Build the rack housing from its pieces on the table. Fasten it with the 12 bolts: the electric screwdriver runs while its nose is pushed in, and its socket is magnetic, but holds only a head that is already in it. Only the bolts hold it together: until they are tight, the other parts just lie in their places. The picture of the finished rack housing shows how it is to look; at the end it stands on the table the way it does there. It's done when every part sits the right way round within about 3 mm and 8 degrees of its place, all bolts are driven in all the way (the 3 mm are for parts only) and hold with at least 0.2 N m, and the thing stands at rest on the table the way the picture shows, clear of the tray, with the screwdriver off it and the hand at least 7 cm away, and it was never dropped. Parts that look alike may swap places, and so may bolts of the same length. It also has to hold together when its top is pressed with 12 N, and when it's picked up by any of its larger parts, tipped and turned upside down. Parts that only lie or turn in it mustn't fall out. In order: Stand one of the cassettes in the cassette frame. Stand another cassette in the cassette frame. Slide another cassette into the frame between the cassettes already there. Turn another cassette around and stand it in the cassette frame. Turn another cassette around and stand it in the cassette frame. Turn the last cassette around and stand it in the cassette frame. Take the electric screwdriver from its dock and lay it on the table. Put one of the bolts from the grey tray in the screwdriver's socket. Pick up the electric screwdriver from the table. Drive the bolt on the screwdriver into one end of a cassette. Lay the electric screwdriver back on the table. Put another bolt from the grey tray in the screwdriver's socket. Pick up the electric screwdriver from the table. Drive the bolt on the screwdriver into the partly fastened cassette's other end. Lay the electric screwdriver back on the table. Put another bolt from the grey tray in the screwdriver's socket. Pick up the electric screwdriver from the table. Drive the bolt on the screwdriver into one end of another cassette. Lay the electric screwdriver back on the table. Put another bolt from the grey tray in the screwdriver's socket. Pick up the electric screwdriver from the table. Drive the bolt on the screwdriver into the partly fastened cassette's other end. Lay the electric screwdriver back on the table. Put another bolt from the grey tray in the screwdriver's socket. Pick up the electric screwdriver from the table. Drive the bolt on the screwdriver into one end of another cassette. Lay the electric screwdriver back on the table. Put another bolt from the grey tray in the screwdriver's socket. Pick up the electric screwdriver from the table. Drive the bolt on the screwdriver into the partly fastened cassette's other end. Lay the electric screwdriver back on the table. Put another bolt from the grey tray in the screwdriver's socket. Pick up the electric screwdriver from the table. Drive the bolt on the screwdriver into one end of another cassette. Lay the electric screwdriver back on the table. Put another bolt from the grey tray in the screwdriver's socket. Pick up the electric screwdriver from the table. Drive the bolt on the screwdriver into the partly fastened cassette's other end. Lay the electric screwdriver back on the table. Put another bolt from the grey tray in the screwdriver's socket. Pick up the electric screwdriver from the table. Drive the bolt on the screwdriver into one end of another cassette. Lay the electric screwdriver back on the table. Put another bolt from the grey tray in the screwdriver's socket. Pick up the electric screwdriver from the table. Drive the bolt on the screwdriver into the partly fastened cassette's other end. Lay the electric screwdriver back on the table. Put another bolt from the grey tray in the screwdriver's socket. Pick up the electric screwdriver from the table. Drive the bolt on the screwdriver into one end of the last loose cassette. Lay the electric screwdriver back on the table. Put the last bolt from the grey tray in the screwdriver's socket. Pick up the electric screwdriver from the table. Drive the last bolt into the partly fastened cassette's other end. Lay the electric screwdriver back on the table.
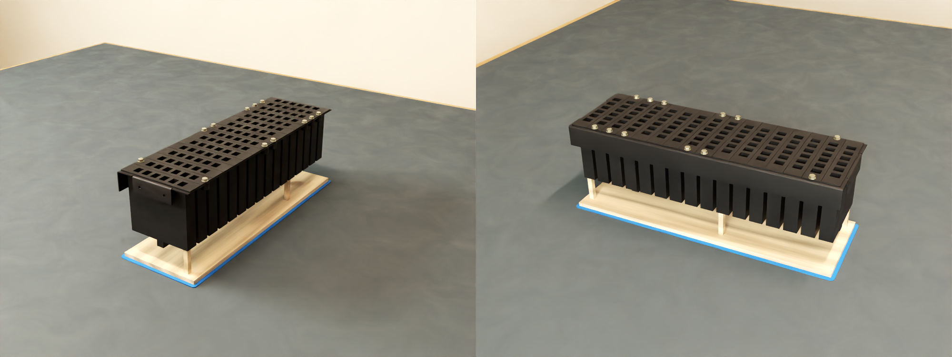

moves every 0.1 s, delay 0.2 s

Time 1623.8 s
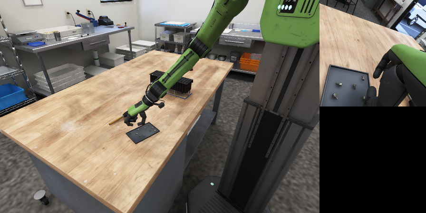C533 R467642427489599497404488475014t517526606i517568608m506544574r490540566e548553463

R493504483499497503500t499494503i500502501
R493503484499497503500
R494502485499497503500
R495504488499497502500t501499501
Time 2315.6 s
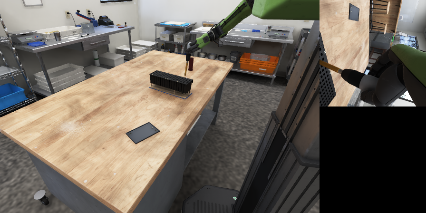C533 R546577536425552541453502412025t520525624i523568626m506563625r490543555e612503489

Rt499535486
hold
hold
Rt499534487m500488495
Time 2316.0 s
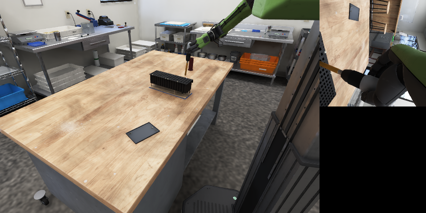C533 R546577536425552541453502412026t518525624i523567626m506563625r490543555e612503489

hold
hold
hold
Rt500535486
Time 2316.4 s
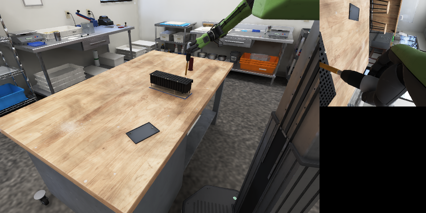C533 R546577536425552541453502412026t517525624i523567625m506563625r490544555e611503489

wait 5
Rt499535486
hold
hold
Ri498481494
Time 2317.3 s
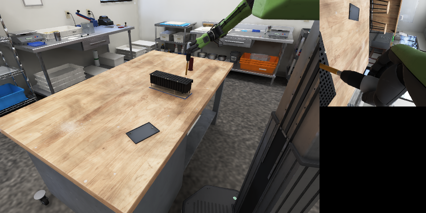C533 R546577536425552541453502412026t516524624i523567625m506563625r490544555e611503489

hold
hold
hold
hold
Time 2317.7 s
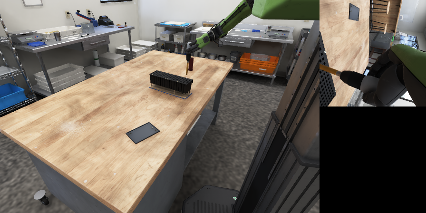C533 R546577536425552541453502412026t515525624i524567625m506564625r490544556e611503489

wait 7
Rt501535487
hold
hold
Rt501536486
hold
R501496499498498500500t501531489i498484495m499490496
R503490498496497501500t500528491i498485496m499491497
